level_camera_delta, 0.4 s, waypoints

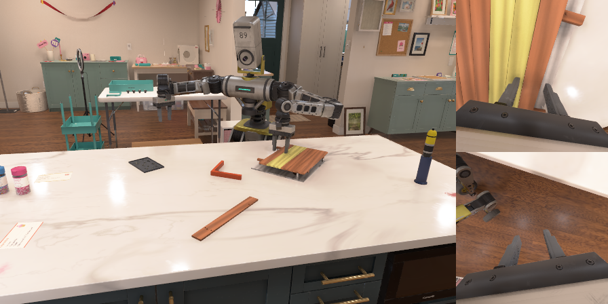R -336 447 1754, 1 100 0, -75 0 -66, 46. L 255 508 1454, 0 100 0, -84 0 54, 49. Base. Camera 559, 1 34 94, 100 -2 0

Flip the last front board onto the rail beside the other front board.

R500500500 L514452486495480502501 B500500500
